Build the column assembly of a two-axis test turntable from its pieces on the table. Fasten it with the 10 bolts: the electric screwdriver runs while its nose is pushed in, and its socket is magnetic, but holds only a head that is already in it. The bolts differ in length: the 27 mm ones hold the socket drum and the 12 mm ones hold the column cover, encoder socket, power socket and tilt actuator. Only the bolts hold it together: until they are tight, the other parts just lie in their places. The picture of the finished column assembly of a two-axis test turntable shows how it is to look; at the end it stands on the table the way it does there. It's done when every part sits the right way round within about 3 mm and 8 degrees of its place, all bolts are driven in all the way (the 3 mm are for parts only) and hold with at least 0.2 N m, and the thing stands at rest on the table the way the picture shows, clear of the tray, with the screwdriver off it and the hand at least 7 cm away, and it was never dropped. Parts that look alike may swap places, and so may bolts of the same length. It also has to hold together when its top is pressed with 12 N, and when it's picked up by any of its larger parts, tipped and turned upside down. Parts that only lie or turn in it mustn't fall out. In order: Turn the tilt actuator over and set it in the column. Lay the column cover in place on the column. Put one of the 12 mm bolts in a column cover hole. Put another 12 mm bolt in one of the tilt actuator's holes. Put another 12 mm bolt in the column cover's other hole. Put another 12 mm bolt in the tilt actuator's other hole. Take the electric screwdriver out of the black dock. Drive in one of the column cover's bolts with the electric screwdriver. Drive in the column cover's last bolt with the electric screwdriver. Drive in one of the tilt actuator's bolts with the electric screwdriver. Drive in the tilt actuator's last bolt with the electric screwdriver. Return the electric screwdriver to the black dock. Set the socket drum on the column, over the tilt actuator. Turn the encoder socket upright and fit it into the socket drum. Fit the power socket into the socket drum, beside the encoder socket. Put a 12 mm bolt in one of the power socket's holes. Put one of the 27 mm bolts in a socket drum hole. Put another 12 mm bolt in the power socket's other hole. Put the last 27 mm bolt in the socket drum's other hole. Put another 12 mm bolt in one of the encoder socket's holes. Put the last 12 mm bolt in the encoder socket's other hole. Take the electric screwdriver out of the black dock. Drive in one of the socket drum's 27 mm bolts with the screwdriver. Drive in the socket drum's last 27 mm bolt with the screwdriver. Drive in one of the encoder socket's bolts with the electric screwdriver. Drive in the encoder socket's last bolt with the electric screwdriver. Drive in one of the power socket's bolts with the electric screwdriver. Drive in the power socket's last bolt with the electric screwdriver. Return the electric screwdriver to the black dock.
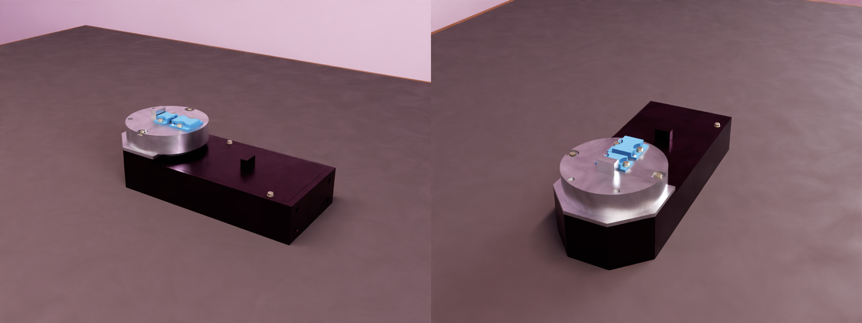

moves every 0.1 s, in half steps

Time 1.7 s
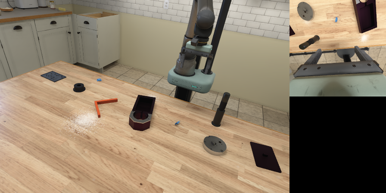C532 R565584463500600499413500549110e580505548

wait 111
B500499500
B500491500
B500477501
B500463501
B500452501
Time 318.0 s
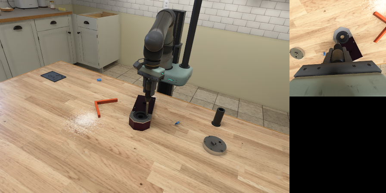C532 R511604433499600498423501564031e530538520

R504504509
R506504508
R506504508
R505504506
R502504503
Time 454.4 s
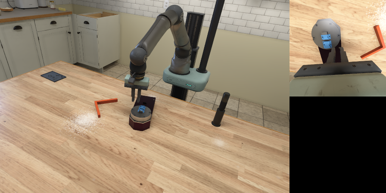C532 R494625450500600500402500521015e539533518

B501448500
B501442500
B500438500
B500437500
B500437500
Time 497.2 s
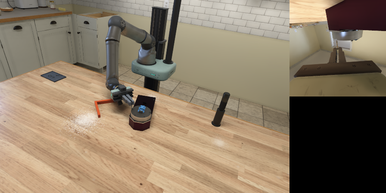C532 R491622438553496415585497553006e460556543

R502506499
R502504499
R502504499
R500504503
hold
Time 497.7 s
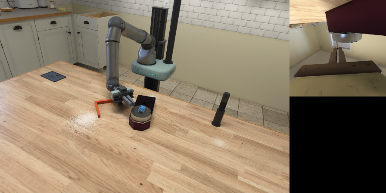C532 R492623438553496415585497553006e460557542

R497502500
R499500496
R502500496
R504500499
R504502502
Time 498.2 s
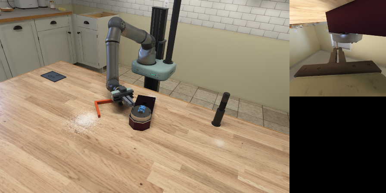C532 R492623437553496415585497553006e460557542

R502502503
R500502503
R498502504
hold
R497502502
hold
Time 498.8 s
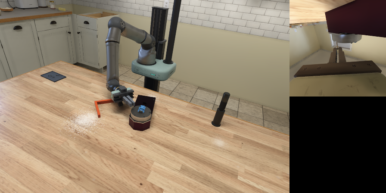C532 R492623438553495415585497553006e460557542

R497504500
R500504500
R502506499
R500506500
R500508500
R500510500
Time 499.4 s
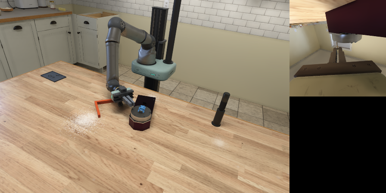C532 R492623438553495415585497553006e459558542

R500514500
R502516499
R502502499500500500500
R502502499503500500500
hold
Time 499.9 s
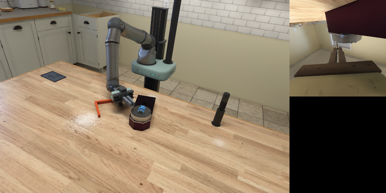C532 R492623438553494415585497553006e459558542

hold
hold
hold
hold
R500500500503500500500
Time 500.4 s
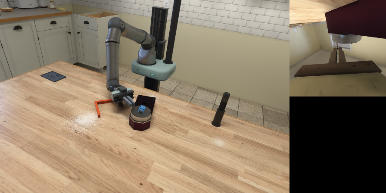C532 R492624438553495415585496553006e459558542

R500502500
R501506502
R500508500
R500508500
R500508500
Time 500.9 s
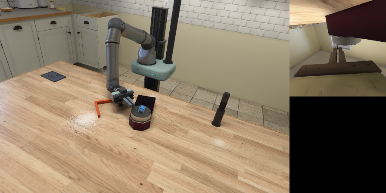C532 R492625438553496415585496553006e459558542

R500508500
R500506500
R500504500
hold
hold
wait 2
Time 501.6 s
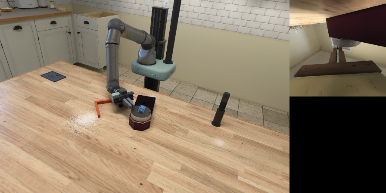C532 R492626438553496415585496553006e459560541

R500500500500500500514
R500500500500500500505
hold
hold
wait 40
R498498501
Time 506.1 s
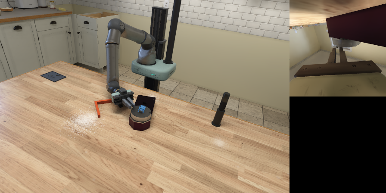C532 R492626438553496415585496553011e459560541

R498494501
R501486502
R501480502
R498476501
R498474501
